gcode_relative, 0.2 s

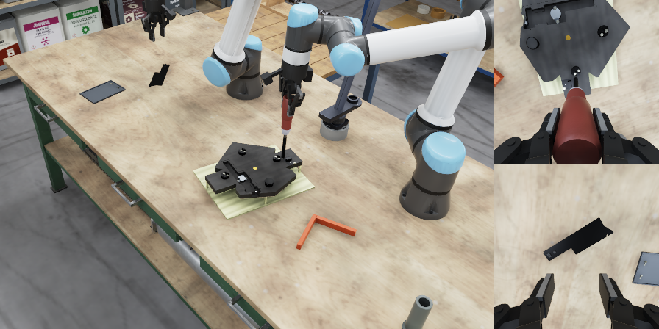R 261 -720 191, 0 0 -100, 98 21 0, 50. L 300 31 259, 4 -2 -100, -38 -93 0, 36. Camera 1241 849 1063, -53 -55 -64, -74 67 4

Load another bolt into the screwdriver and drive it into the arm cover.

T2 G91 G1 X0.3 Y-0.5 Z0.4 A0.0 B0.0 C0.0 S26.6
